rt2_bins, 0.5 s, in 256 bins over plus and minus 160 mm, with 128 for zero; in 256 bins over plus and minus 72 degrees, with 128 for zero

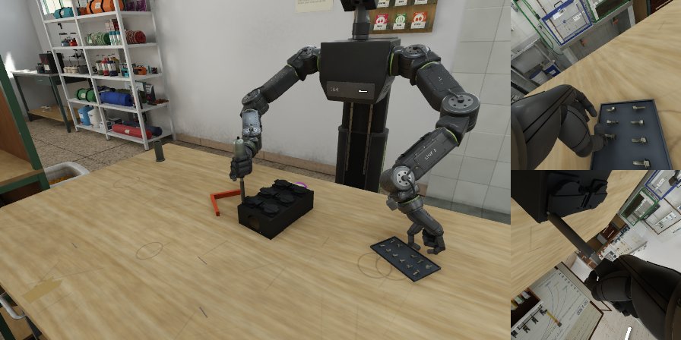R 740 -134 193, 96 -26 -8, 24 96 -15, 0, tips 31 55 85, 16 28 63, 5 26 63, -7 23 60, -18 22 59. L 583 393 26, 21 1 -98, 6 -100 0, 6, tips 14 -26 90, 15 -53 92, 5 -36 62, -8 -34 55, -18 -33 50. Base. Camera 1338 426 577, -72 -55 -42, -59 81 -5

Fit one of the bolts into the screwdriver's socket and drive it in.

0 128 127 128 128 128 128 255 128 127 129 128 128 128 128 128 128 128 128 128 128 128 128 128 128 128 128 128 128 235 128 128 128 128 128 128 128 128 128 128 128 128 128 128 128 128 128 128
